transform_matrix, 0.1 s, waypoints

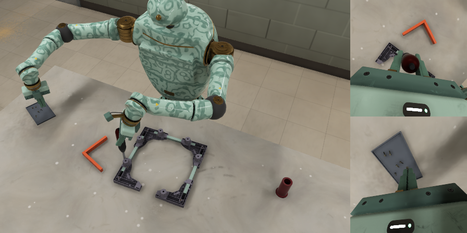R 547 -500 54, 0 0 -100, -77 63 0, 2. L 636 23 177, 22 -38 -90, -87 -50 0, 32. Base. Camera 1201 548 1134, -60 -30 -74, -44 90 0
right matrix: -0.633 -0.774 -0.001 0.547 -0.774 0.633 0.001 -0.500 0.000 0.002 -1.000 0.054; gripper: 0.002
left matrix: 0.449 -0.867 0.218 0.636 -0.780 -0.499 -0.378 0.023 0.436 -0.001 -0.900 0.177; gripper: 0.032
base: 0.000 0.000 0.000

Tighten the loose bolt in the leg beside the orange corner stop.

right matrix: -0.634 -0.774 -0.001 0.547 -0.774 0.634 0.001 -0.500 0.000 0.001 -1.000 0.053; gripper: 0.000
left matrix: 0.451 -0.866 0.214 0.636 -0.780 -0.499 -0.378 0.024 0.434 0.004 -0.901 0.173; gripper: 0.022
base: 0.000 -0.001 0.000
